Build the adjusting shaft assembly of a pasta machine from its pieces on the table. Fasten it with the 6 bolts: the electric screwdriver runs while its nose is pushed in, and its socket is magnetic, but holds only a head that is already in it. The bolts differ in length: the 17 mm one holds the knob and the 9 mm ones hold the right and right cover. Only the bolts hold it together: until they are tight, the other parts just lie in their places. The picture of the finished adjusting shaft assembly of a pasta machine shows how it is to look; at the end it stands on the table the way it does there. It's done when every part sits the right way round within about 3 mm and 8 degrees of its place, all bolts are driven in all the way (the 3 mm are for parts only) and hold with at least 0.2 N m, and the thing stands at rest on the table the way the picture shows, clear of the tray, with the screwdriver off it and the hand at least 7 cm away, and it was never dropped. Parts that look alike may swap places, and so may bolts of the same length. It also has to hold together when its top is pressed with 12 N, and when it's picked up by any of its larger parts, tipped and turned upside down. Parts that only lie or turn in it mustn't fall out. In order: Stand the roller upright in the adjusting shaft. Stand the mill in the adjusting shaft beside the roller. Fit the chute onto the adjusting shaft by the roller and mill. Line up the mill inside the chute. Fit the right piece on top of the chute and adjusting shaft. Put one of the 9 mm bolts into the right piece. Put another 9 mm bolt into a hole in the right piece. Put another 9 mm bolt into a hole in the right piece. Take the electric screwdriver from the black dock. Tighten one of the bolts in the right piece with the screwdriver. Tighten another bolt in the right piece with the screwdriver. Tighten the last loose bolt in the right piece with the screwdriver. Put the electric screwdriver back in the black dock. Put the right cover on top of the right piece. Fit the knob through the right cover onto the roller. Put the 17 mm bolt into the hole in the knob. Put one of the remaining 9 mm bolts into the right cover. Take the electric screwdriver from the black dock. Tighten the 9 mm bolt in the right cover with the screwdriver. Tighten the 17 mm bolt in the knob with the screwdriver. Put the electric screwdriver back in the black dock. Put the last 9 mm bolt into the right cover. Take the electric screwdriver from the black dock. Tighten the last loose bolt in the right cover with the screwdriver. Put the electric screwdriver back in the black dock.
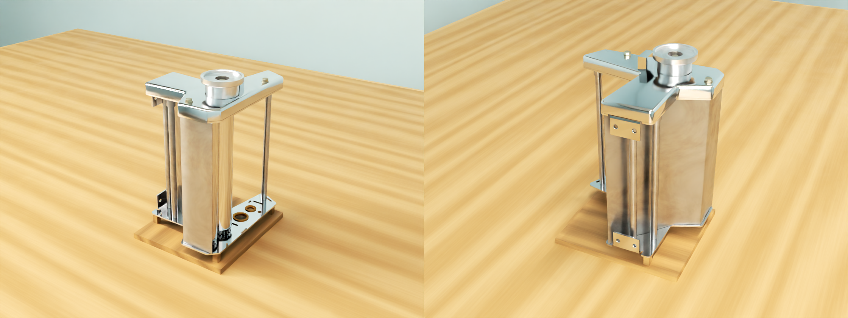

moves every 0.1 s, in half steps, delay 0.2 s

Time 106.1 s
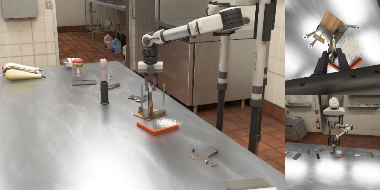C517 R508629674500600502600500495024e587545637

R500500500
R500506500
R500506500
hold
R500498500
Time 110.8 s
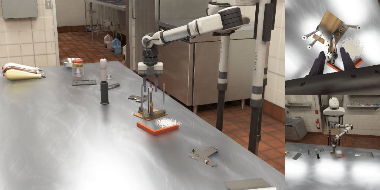C517 R508630674500600503600500495039e586544637

hold
hold
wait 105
R500486500
R502470502
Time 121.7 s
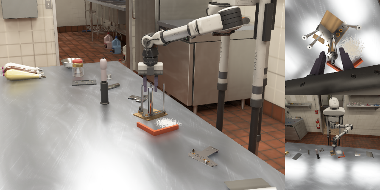C517 R508630674500600502600500495036e586544637

R503460516500502500500
R501456536500504500505
R500472564500506500500
R499494590500508500503
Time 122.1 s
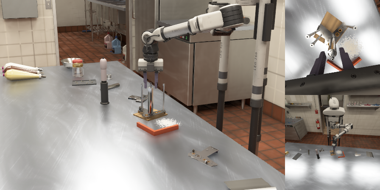C517 R508625676500600503600500495036e587541637

R497510602500510500500
R495518604500512500500
R491522602500514500500
R487522600500514500503
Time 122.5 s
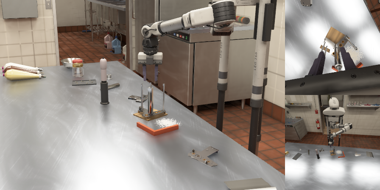C517 R508622693500600502599500489039e577538640

R479520599500514500500
R471522599500516500505
R463522595500518502500e402528549
R459522591500518502507
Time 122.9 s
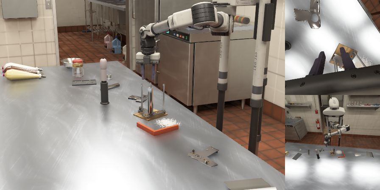C517 R505626715501600502598500479039e558541646

R459524589500518500500
R457528589500518500500
R457526589500518502500
R457524587500518502504
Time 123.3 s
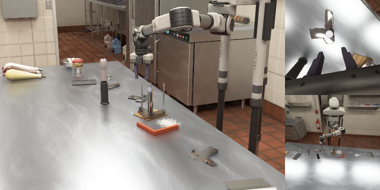C517 R497632735501600501594500466046e537547658

R455522586500516502500
R455522588500516502500
R451524586500518502500
R443524582500518500504
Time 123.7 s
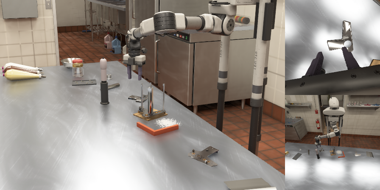C517 R487637754500600500589500454050e521552674

R436522574500516500500
R430522568500514502500
R424520563500512502500
R420518559500512502500
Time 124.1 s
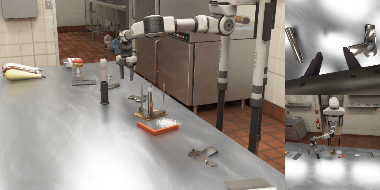C517 R475642772501600500582499443054e511558693

R420518553502512502500
R426518548502510502505
R441516538500506502500
R459512527
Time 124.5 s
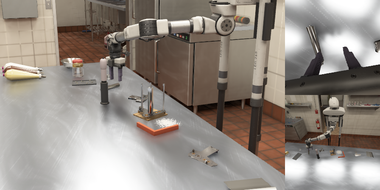C517 R459647785501600500576499435054e506564712

R476506513
R490500502
R496500498500500502497
hold
